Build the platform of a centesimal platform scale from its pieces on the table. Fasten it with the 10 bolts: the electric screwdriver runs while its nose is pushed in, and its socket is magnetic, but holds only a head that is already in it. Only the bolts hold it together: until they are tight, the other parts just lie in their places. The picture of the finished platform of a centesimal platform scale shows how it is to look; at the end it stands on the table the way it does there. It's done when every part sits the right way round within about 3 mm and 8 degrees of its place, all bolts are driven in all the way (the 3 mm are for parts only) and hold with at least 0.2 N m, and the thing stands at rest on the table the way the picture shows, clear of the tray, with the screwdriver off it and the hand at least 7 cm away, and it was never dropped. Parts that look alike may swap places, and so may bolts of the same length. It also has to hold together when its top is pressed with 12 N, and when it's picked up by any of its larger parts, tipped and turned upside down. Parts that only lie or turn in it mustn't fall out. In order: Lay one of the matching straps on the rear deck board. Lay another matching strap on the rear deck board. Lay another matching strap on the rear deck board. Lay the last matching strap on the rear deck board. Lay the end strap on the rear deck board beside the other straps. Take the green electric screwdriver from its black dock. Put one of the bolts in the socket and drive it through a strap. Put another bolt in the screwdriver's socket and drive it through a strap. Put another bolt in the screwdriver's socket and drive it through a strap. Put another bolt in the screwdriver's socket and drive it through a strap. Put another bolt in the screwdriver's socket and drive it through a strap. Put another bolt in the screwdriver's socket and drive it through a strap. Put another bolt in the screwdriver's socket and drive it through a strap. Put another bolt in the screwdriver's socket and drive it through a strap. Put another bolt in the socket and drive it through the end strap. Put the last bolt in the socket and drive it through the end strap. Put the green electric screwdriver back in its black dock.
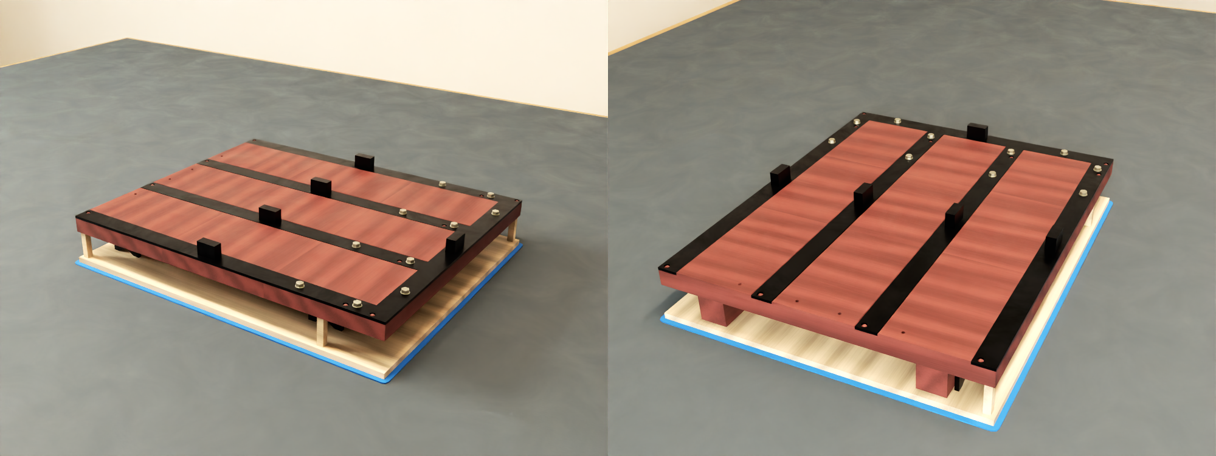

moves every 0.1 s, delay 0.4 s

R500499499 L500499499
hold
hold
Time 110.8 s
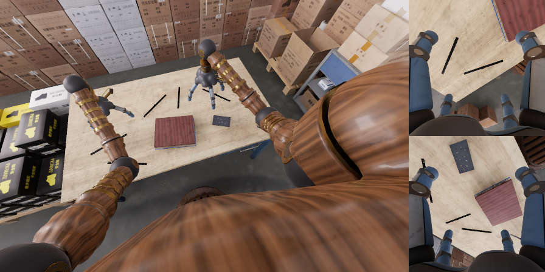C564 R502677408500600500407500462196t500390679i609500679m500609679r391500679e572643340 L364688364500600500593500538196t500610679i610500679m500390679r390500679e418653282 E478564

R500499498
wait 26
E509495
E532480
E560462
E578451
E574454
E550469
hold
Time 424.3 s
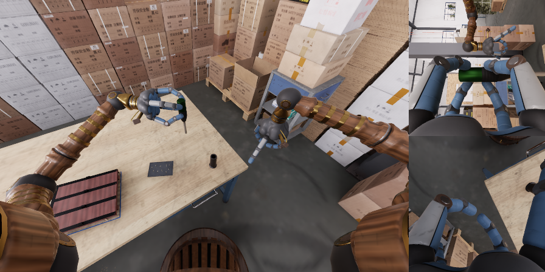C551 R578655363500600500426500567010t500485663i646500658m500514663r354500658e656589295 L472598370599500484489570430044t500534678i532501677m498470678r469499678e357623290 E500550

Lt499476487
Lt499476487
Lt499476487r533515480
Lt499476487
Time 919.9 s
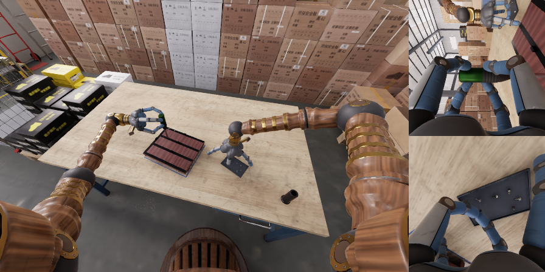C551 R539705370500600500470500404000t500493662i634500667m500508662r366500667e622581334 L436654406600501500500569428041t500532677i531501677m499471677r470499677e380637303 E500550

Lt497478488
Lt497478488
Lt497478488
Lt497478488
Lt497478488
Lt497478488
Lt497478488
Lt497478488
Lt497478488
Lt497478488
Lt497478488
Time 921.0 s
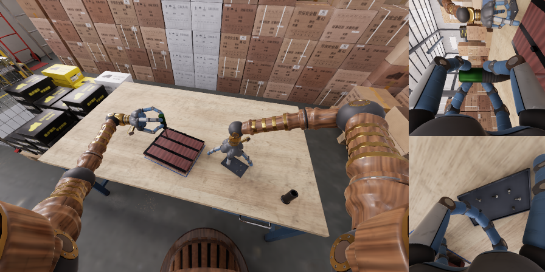C551 R539705370500600500470500404000t500493662i634500667m500508662r366500667e622581334 L436654406600501500500569428041t500532677i531501677m499471677r470499677e380637303 E500550

Lt497478488
Lt497478488
Lt497478488
Lt497478488
Lt497478488
Lt497478488
Lt497478488
Lt497478488
Lt497478488
Lt497478488
Lt497478488
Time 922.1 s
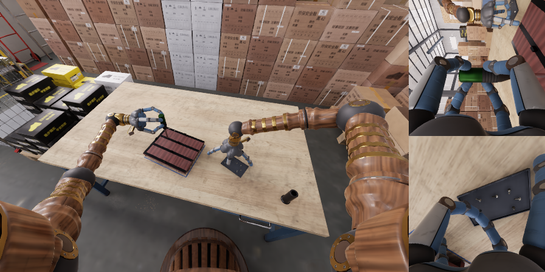C551 R539705370500600500470500404000t500493662i634500667m500508662r366500667e622581334 L436654406600501500500569428041t500532677i531501677m499471677r470499677e380637303 E500550

Lt497478488
Lt497478488
Lt497478488
Lt497478488
Lt497478488
Lt497478488
Lt497478488
Lt497478488
L501500498t497478488
L501501499t497478488
L501501499t497478488
L501500499t497478488
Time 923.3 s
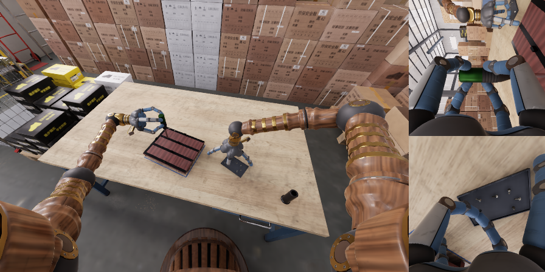C551 R539705370500600500470500404000t500493662i634500667m500508662r366500667e622581334 L436654406600501500500569428041t500532677i531501677m499471677r470499677e380637303 E500550

L501500498t497478488
L501499497t497478488
L502498498t497478488
L503498499t497478488
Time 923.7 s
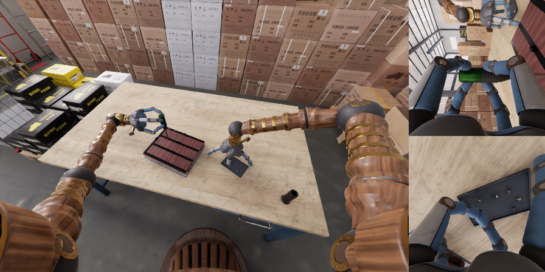C551 R539705370500600500470500404000t500493662i634500667m500508662r366500667e622581334 L436655407600501500500569428041t500532677i531501677m499471677r470499677e380637304 E500550

L501498500t497478488
Lt497478488
L500498498t497478488
L502499497t497478488
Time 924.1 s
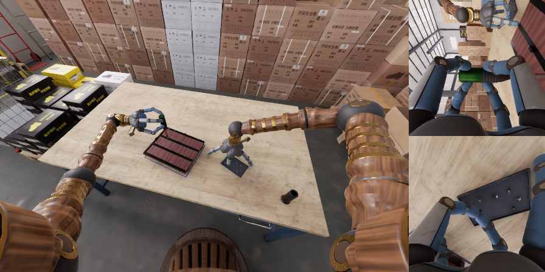C551 R539705370500600500470500404000t500493662i634500667m500508662r366500667e622581334 L437655406600501500500569428041t500532677i531501677m499471677r470499677e381637303 E500550

L502499499t497478488
Lt497478488
L499498499t497478488
L499499497t497478488
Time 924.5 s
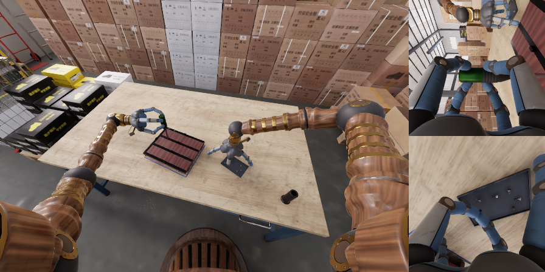C551 R539705370500600500470500404000t500493662i634500667m500508662r366500667e622581334 L436655406600501500500569428041t500532677i531501677m499471677r470499677e380637303 E500550

L502499497t497478488
L503499499t497478488
L501499500t497478488
L499498500t497478488
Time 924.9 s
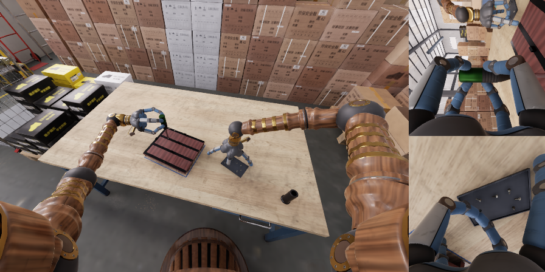C551 R539705370500600500470500404000t500493662i634500667m500508662r366500667e622581334 L436655407600501500500569428041t500532677i531501677m499471677r470499677e381637304 E500550

L500498497t497478488e498495503
L501499496t497478488
L502499499t497478488
L502499501t497478488
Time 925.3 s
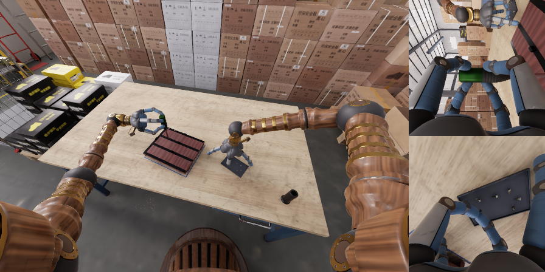C551 R539705370500600500470500404000t500493662i634500667m500508662r366500667e622581334 L437656407600501500500569428041t500532677i531501677m499471677r470499677e381637304 E500550

L500498499t497478488
L499498497t497478488
L501498497t497478488
L504499498t497478488
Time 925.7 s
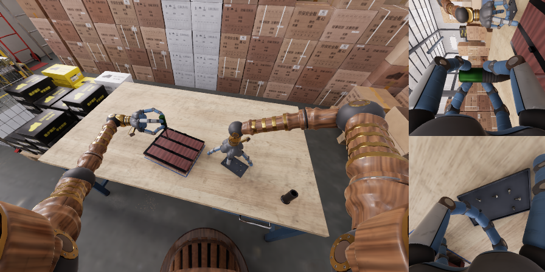C551 R539705370500600500470500404000t500493662i634500667m500508662r366500667e622581334 L437656406600501500500570428041t500532677i531501677m499471677r470499677e380637303 E500550

L502500499t497478488
L500500499t497478488
Lt497478488
Lt497478488
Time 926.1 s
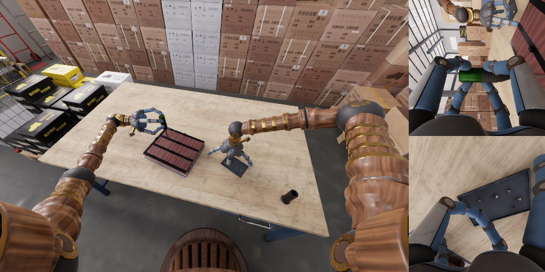C551 R539705370500600500470500404000t500493662i634500667m500508662r366500667e622581334 L436656406600501500500569428041t500532677i531501677m499471677r470499677e380637303 E500550

Lt497478488
Lt497478488
Lt497478488m519532479
Lt497478488
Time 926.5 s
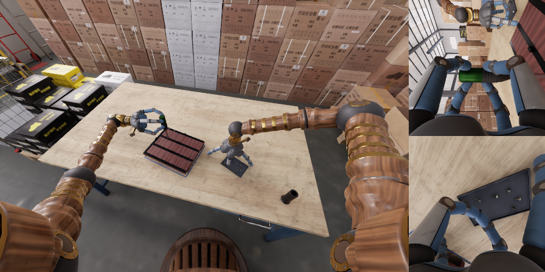C551 R539705370500600500470500404000t500493662i634500667m500508662r366500667e622581334 L437657406600501500500569428041t500532677i531501677m499471677r470499677e380637304 E500550

Lt497478488
Lt497478488
Lt497478488
Lt497478488
Lt497478488
Lt497478488
Lt497478488
Lt497478488
Lt497478488
Lt497478488
Lt497478488
Lt497478488
Lt497478488
Lt497478488
Lt497478488
Lt497478488
Lt497478488
Lt497478488
Lt497478488
Lt497478488
Lt497478488
Lt497478488
Lt497478488
Lt497478488
Lt497478488
Lt497478488
Lt497479488
Lt497479488
Lt497478488
Lt497479488
Lt497479488
Lt497479488
Lt497479488
Lt497479489
Lt497479489
Lt497479488
Lt497479488
Lt497479488
Lt497479489
Lt497479489
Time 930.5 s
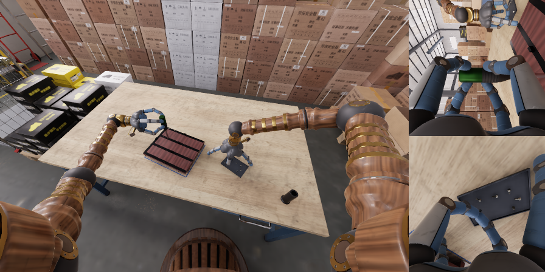C551 R539705370500600500470500404000t500493662i634500667m500508662r366500667e622581334 L437657406600501500500569428041t500532677i531501677m499471677r470499677e380637304 E500550

Lt497479489
Lt497479488
Lt497479488
Lt497479488
Lt497479489
Lt497479489
Lt497479489
L501500499t497479488
L500502498t497479488
L501502498t497479488
L501504498t497479489
L501504499500500501500t497479489
Lt497479489
L501503499t497479489
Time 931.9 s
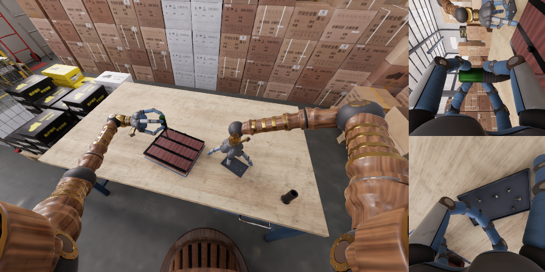C551 R539705370500600500470500404000t500493662i634500667m500508662r366500667e621581334 L436657406600500500500570428041t500532676i531501677m499471677r470499677e381637304 E500550

Lt497479489
L500503499t497479489
L500503499t497479489
L501504498t497479489
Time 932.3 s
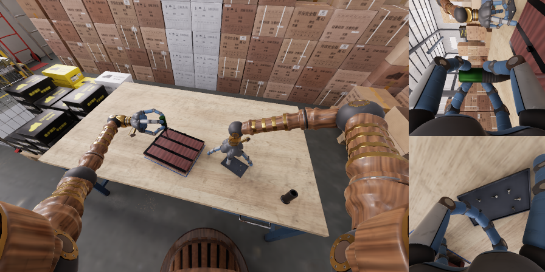C551 R539705370500600500470500404000t500493662i634500667m500508662r366500667e621581334 L437658407600501500500570428041t500532676i531501677m499471677r471499677e381637304 E500550

L501504498t497479489
L500504499t497479489
L500504499t497479489
Lt497479489
